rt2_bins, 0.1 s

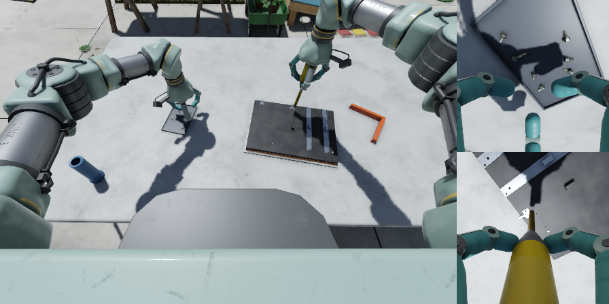R 639 -252 917, -1 1 -100, -26 96 1, 28, tips 0 -25 132, 18 10 132, -17 11 132. L 628 155 793, 7 -8 -99, 28 96 -6, 43, tips 0 30 133, 26 -15 133, -26 -15 133. Base. Head 0 59. Camera 97 -1 1367, 52 0 -86, 0 -100 0

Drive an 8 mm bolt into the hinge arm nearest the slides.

0 128 129 128 126 128 101 232 128 128 128 128 128 128 128 128 128 128 128 128 128 128 128 177 128 128 128 128 128 128 128 128 128 128 128 128 128 128
